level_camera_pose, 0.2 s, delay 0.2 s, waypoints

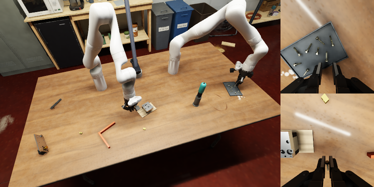R -104 834 578, -1 100 0, -82 0 -57, 8. L 729 873 824, 0 100 0, 46 0 89, 22. Camera 923, -4 76 65, 100 5 0
R474709395499600500418500443008 L682718456500600500546500589022

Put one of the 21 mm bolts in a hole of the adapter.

R478707396503600500455501411000
